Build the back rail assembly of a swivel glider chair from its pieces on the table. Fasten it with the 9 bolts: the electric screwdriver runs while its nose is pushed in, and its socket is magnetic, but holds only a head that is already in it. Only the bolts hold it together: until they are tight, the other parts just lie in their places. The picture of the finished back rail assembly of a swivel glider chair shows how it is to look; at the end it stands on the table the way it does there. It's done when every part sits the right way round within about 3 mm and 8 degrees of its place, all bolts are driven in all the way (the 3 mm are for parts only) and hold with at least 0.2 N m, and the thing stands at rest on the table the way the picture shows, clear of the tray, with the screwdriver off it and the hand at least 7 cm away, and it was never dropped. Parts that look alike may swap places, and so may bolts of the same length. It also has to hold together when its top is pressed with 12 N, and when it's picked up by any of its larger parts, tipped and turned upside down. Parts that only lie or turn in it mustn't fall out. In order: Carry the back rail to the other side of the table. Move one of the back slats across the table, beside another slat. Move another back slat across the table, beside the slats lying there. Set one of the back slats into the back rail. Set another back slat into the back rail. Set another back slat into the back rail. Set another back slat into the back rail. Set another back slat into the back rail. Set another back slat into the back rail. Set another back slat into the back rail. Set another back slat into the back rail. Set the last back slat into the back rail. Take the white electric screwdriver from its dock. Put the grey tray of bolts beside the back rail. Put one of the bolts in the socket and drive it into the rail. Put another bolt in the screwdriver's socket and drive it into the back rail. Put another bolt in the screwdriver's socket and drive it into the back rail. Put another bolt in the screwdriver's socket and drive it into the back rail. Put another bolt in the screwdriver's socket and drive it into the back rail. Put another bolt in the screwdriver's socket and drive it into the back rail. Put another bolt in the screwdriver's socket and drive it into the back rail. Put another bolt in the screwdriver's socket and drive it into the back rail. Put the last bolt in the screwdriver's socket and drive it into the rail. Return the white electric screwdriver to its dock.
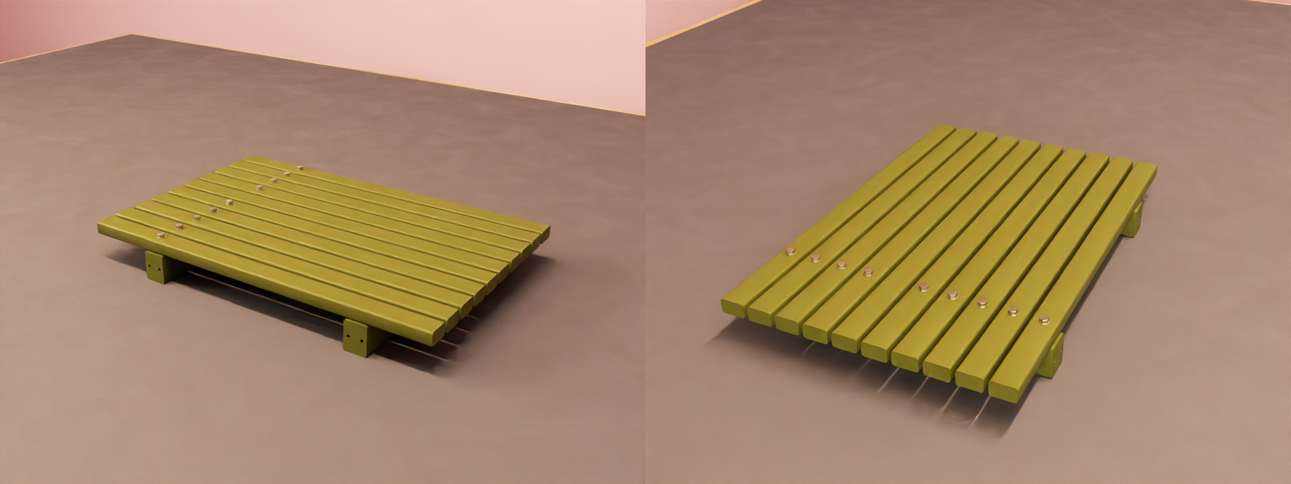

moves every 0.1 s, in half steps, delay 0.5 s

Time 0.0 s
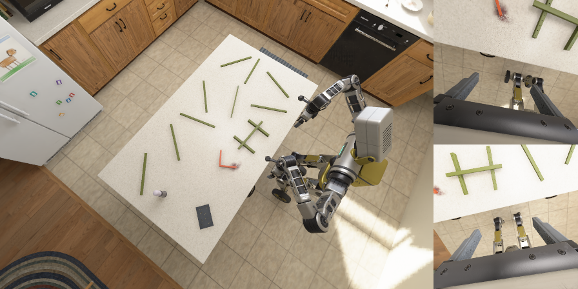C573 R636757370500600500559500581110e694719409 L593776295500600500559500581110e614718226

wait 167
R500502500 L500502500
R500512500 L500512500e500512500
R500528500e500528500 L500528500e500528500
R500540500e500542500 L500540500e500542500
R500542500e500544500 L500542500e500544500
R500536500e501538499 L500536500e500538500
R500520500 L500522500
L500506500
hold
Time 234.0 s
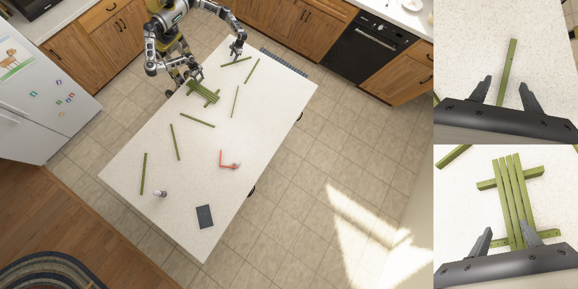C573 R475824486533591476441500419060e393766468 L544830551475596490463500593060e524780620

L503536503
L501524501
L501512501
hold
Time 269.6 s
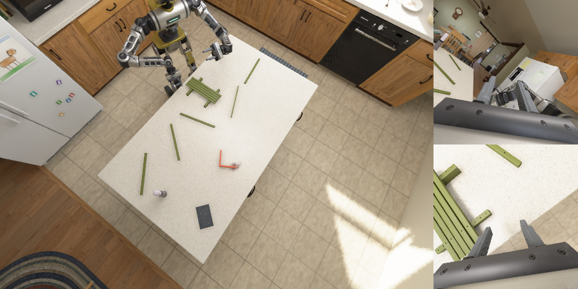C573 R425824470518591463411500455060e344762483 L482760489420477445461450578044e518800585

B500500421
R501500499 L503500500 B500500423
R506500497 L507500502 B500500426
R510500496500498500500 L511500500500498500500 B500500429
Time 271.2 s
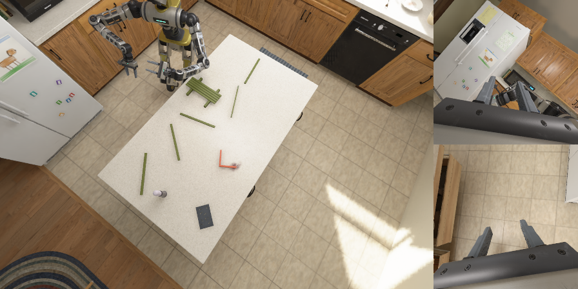C573 R333824496487591461405500531060e286763564 L386760469404477518527450582044e481801510

R507500496 L508500500
hold
hold
hold
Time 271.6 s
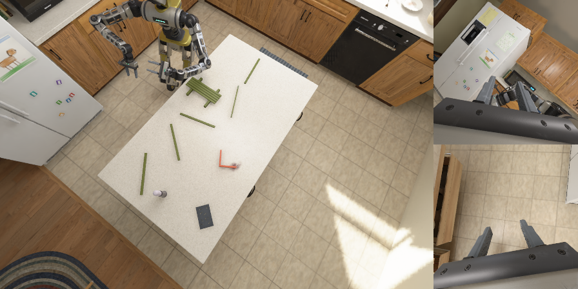C573 R335824494488591461404500529060e287762562 L389760468404478515525450583044e484801511

hold
hold
hold
hold
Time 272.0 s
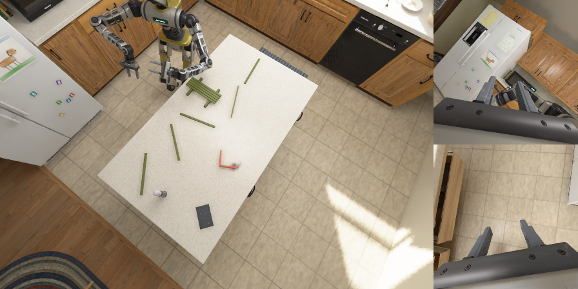C573 R337824493489591461404500527060e289762560 L392760468404477514524450583044e486801512

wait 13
L509504497507500496516
L530514493521498488500
L551524489536496479500
L567530488548496472500
L575534488554498470500
L582536490557498470500e576444524
L584534488556496468500
L581532488554496470500
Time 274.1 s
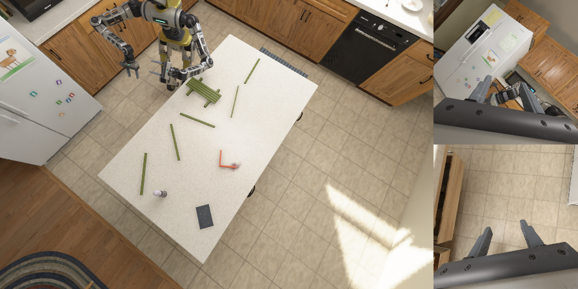C573 R337824493489591461404500527060e289762560 L396762467402482511520440577060e494799514

L578534488554494470500
L579536490556490471500
L579536493553482474500
L581536491551476475500
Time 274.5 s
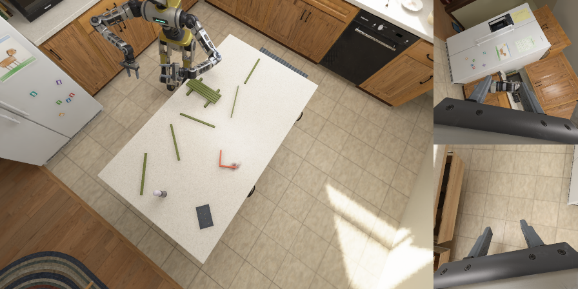C573 R337824493489591461404500527060e289762560 L413770465400501505501411546060e510787519

L582534490551472475500
L584534488550470474500
L584536488550470474500
L584536486550468477500
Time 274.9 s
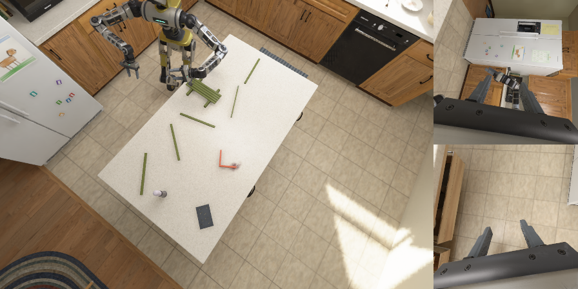C573 R337824493489591461404500527060e288762560 L428776463402519504481402511060e516780523

L585536487550468477500
L585536490547466477500
L582536490544462479500
L582534487540454484500
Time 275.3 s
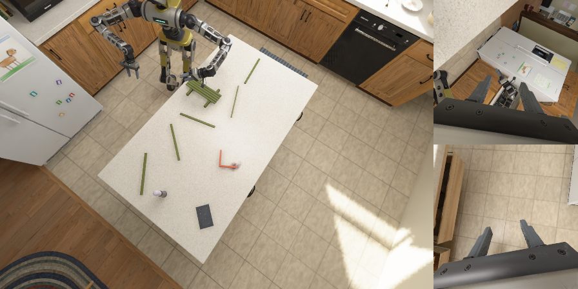C573 R337824493489591461404500527060e288762560 L447784461407537495466412468060e524771530

L584532486536450485500
L585530487533448485500
L584530488533448485500
L582534490534448486500
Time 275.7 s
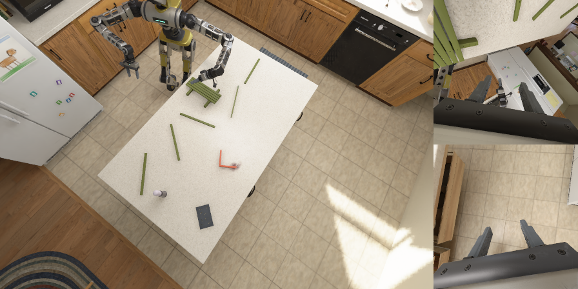C573 R337824493489591461404500527060e288762560 L465792458417555491466437430060e527766534

L582534490534448486500
L585534490531446486500
L585534490527444488500
L585534487518442493500
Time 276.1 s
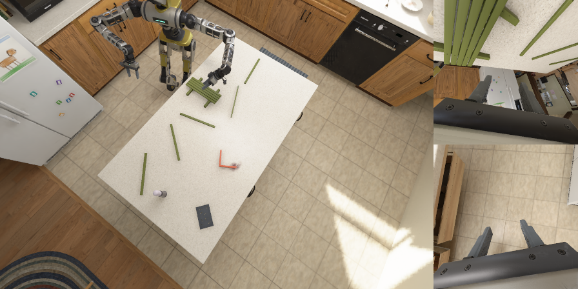C573 R337824493489591461404500527060e289762560 L484799456430568481490464407060e529761538

L586532486513438496500
L591532487511438497500
L591530487509438497500
L588532487509436497500
